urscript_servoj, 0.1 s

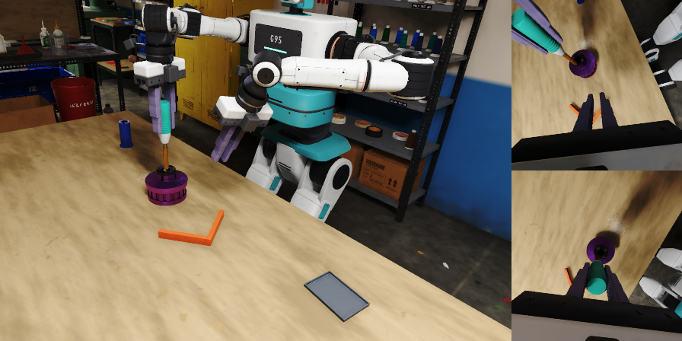R joints 98 -7 -88 42 -85 97 123, 562 27 984, 0 0 -100, -96 -28 0, 35. L joints 95 57 -94 102 -75 67 -56, 494 181 941, 13 -42 -90, -98 11 -19, 15. Torso joints 337. Base. Camera 1010 854 1337, -61 -64 -46, -74 67 6
servoj([1.7174, -0.1150, -1.5417, 0.7341, -1.4778, 1.6871, 2.1422]) # right
rq_move(185) # right
servoj([1.6520, 0.9901, -1.6384, 1.7880, -1.3058, 1.1619, -0.9714]) # left
rq_move(224) # left
set_torso([0.337])
set_base([0.000, 0.000, 0.0000])

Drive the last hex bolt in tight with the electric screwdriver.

servoj([1.7064, -0.1081, -1.5465, 0.7384, -1.4824, 1.6771, 2.1387]) # right
rq_move(205) # right
servoj([1.6512, 0.9891, -1.6386, 1.7859, -1.3056, 1.1617, -0.9727]) # left
set_base([0.000, 0.000, 0.0001])
